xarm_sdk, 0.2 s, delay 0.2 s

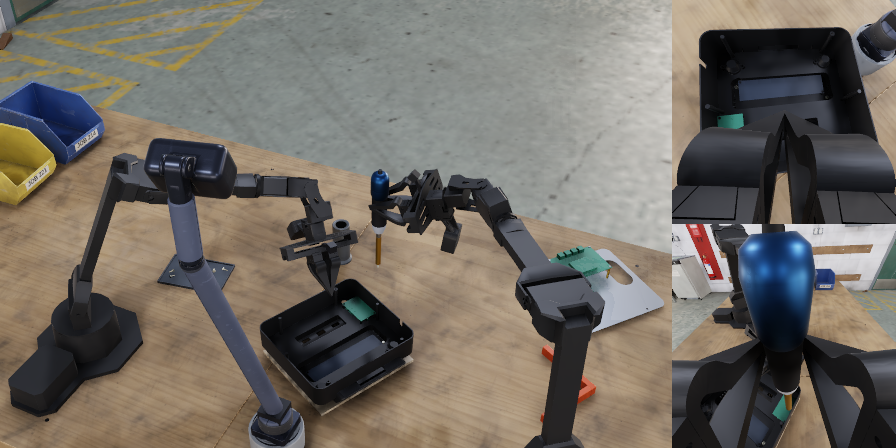R 346 -47 320, -8 94 -33, 100 9 2, 29. L 272 22 139, -39 -39 -83, -77 63 7, 0. Camera -810 -521 1282, 70 34 -63, 42 -91 -2
right.set_servo_cartesian([346.3, -47.5, 320.4, 176.7, -70.8, 98.2])
right.set_gripper_position(377)
left.set_servo_cartesian([271.5, 21.9, 139.1, 175.2, -33.6, -126.4])
left.set_gripper_position(0)

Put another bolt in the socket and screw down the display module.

right.set_servo_cartesian([309.7, -65.2, 296.0, 177.7, -70.9, 97.3])
right.set_gripper_position(313)
left.set_servo_cartesian([212.8, 25.2, 125.0, 178.8, -6.9, -133.8])
